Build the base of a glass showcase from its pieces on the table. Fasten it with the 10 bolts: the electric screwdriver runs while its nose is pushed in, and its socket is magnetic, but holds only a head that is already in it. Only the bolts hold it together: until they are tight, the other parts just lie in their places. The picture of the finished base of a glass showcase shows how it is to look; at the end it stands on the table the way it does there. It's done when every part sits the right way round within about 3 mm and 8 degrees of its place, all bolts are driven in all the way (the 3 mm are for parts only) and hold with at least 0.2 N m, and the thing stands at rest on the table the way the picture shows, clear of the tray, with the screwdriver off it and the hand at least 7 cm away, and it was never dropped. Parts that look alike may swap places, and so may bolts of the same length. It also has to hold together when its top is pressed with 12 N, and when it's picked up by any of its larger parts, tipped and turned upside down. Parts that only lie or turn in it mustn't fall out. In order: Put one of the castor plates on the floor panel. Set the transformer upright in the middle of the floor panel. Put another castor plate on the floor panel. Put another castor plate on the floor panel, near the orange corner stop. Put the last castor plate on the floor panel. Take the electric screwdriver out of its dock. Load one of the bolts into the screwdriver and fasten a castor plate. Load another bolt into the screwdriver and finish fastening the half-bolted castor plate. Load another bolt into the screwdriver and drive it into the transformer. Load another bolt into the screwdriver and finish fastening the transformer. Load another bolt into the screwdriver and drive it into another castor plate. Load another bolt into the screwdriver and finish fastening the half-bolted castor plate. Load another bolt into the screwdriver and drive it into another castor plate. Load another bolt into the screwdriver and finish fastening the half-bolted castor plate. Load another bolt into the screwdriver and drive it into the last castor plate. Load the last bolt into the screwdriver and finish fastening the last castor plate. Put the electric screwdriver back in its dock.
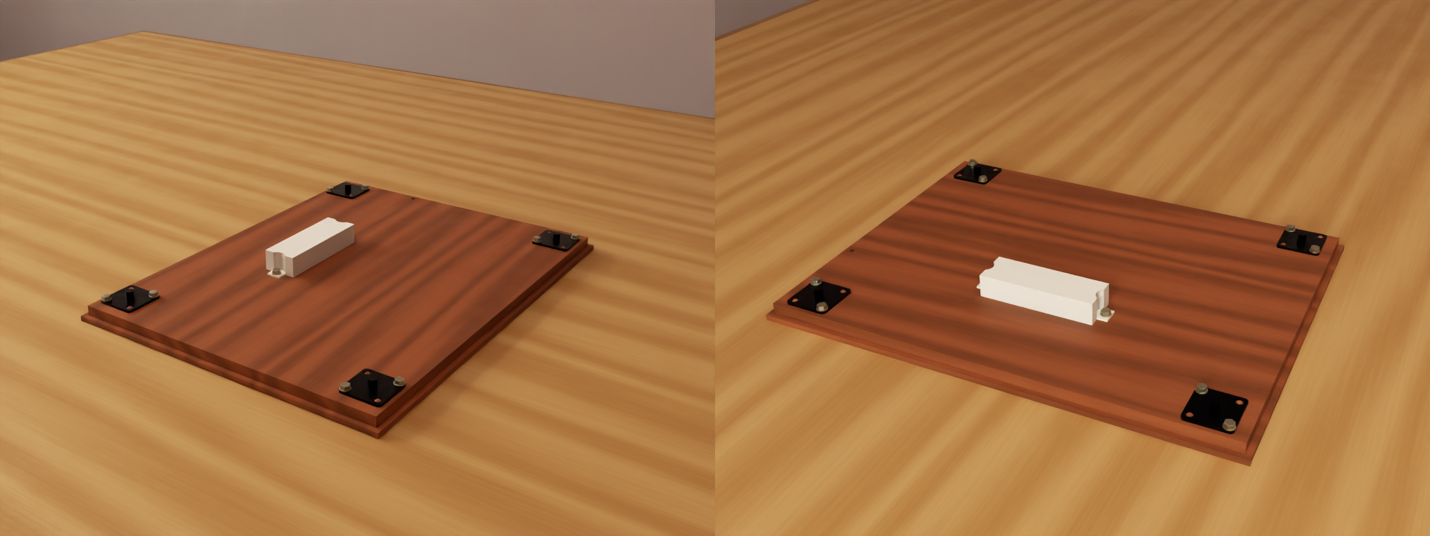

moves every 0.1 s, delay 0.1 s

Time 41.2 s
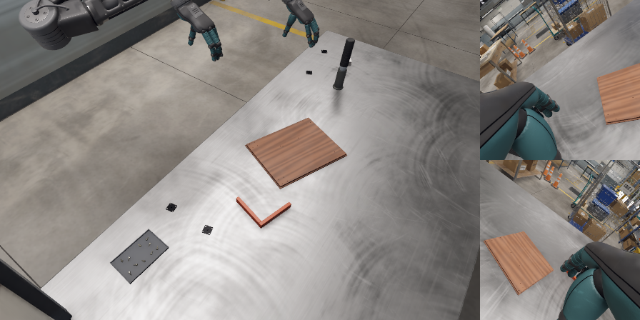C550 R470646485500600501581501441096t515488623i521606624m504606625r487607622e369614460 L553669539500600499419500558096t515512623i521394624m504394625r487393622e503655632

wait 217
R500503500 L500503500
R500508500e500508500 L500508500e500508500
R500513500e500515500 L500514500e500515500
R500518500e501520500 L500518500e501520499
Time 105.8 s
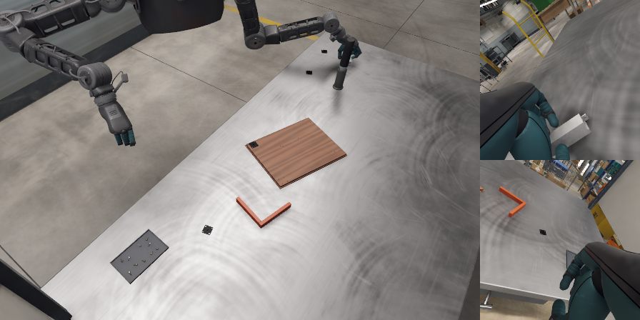C550 R408699433500600501554501416007t517531607i518563608m506543574r490541566e316640499 L633739612510599499401510503015t517475606i517432608m506457574r490460566e515707613

Lt501496500i501504500
L501500500t501495500i501505500
hold
Lt500501500i500501499
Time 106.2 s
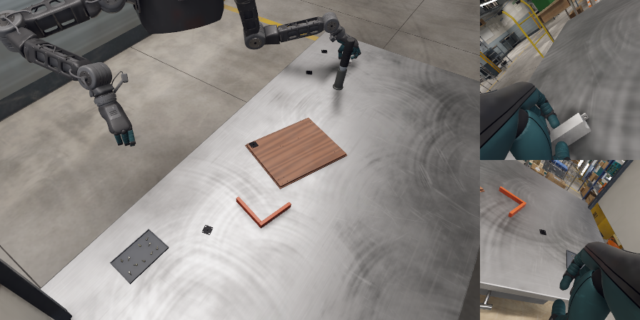C550 R408699433500600501554501416007t517531607i518563608m506543574r490541566e316640499 L633739612510599499401510503010t518471607i518436608m506457574r490460566e515707613

Lt500499499i500503498m500500498r500500498
Lt500498498i500504498m500500497r500500497
Lt500497499m500500497r500500497
Lt500500501i500499501m500500502r500500502
Lt500498501i500502501
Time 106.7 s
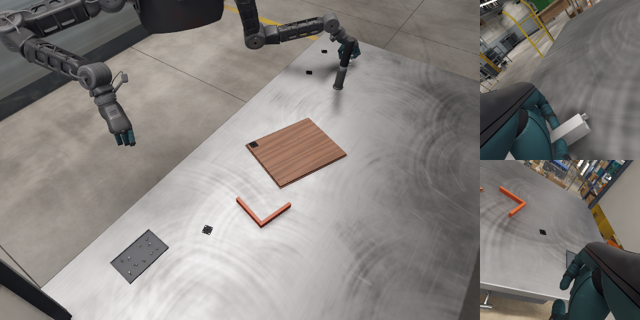C550 R408699433500600501554501416007t517531607i518563608m506543574r490541566e316640499 L633739612510599499401510503006t518469605i518439606m506457571r490460563e515707613

Lt500496501i500503501
hold
Lt500500499i500501499
Lt500498498i501503498m500499498r500500498
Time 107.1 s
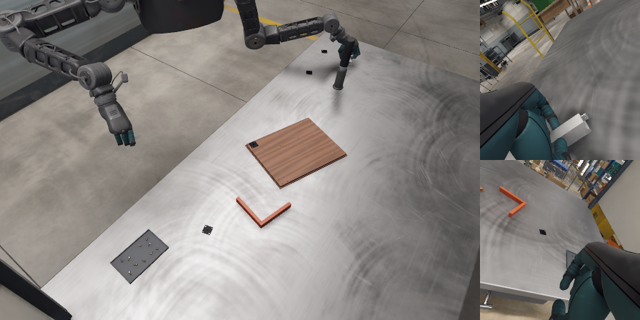C550 R408699433500600501554501416007t517531607i518563608m506543574r490541566e316640499 L633739612510599499401510503003t518467607i518440608m506457574r490460566e515707613

Lm500500497r500500497
Lt501496499i501504499m500500497r500500497
Lm500500497r500500497
Lm500500497r500500497
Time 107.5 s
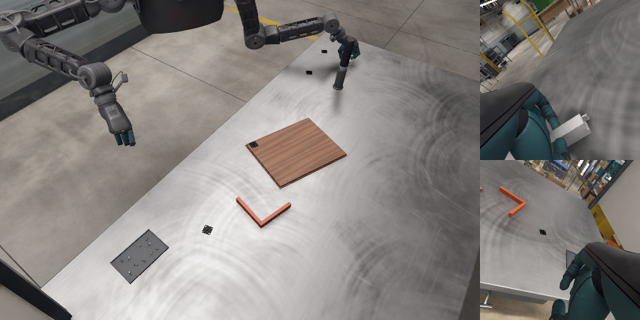C550 R408699433500600501554501416007t517531607i518563608m506543574r490541566e316640499 L633739612510599499401510503003t518467606i519440608m506457571r490460563e515707613

L501500500500500506500m500500497r500500497
L504500500500500514500t500496498m500500497r500500497
L506499500501500519500i500504498m500500497r500499498
L506500501501500520500r500499498
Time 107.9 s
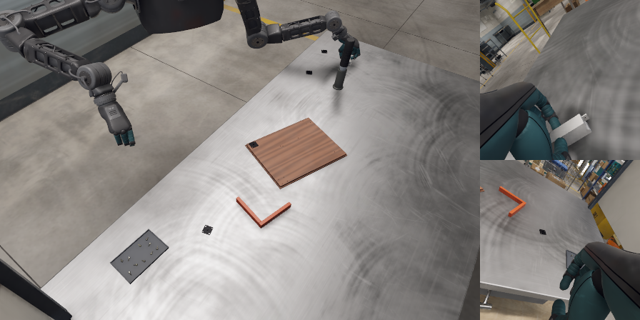C550 R408698433500600501554501416007t517531607i518563608m506543574r490541566e316640499 L633739612501600499400501503003t518467606i519441608m506457567r490460560e520706614

L505501500501500520500m500499498r500499499
L504501500500500520500r500499499
L504501500500500520500
L504502500501500519500t500497499i500503499
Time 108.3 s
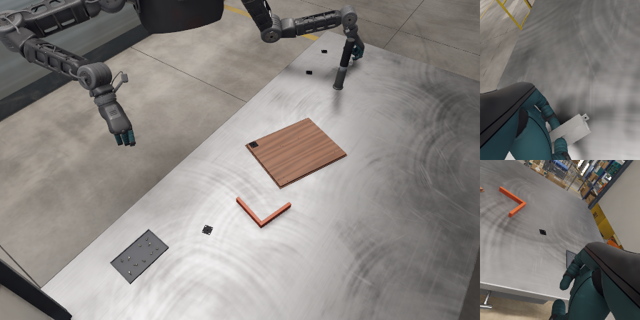C550 R408699433500600501554501416007t517531607i518563608m506543574r490541566e316640499 L634739612472596500404472503004t518467606i518441608m506456565r490458558e535699615

L505501500501500512500t500499500i500501500
L506500501500500503500t500501500i500499500
L505501501500500498500t500503500i500497500
L503501501500500497500t500500499i500500499
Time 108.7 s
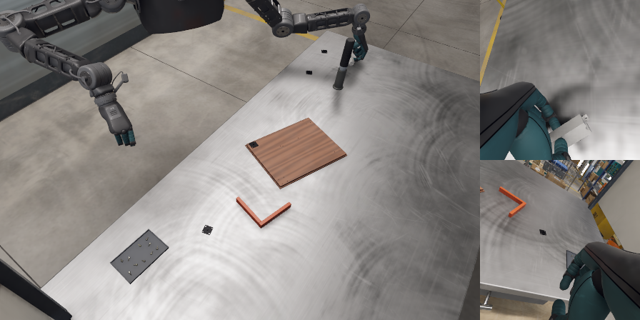C550 R408699433500600501554501416007t517531607i518563608m506543574r490541566e316640499 L636739613456590501410456502005t518467606i518440608m506456564r490458557e546693615

L502500500500500497500t500502500i500499500
L502500499500500496500t500504500i500497500
L502501499500500494500t499512500i499487499m500501504r500501504
L501501499500500492500t499504501i499496500m500501507r500501505
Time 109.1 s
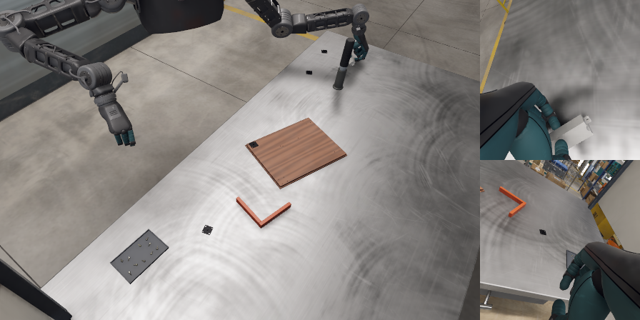C550 R408699433500600501554501416007t517531607i518563608m506543574r490541566e316640499 L637739613460592501408460502009t518470606i518438608m506456564r490458557e545694615

L500502499500500489500t499507500i499492500m500501507r500501506
L500504499499500486500m500500505r500501505
L500506500499500484500m500500503
L500506501499500483500
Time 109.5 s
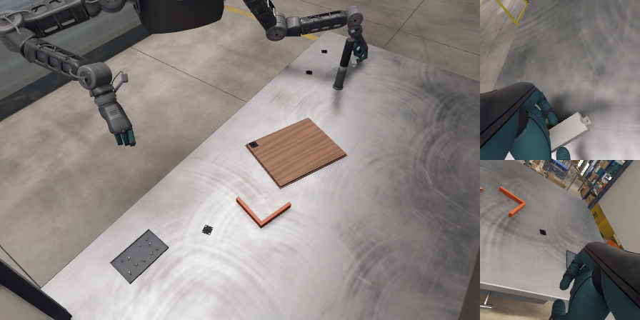C550 R408699433500600501554501416007t517531607i518563608m506543574r490541566e316640499 L638740612475597500403475503023t517480606i517427608m506457572r490459564e538698615

L499505500500500484500
L499504500500499486500
L500503500500499491500
L500501501
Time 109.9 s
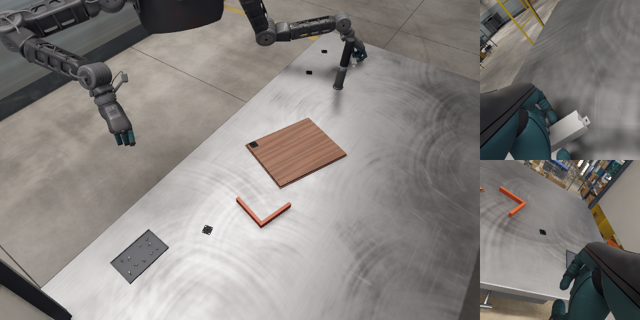C550 R408699433500600501554501416007t517531607i518563608m506543574r490541566e316640499 L639742612495600500400495503025t517481606i517426608m506457574r490460566e526704613

hold
hold
hold
hold
hold
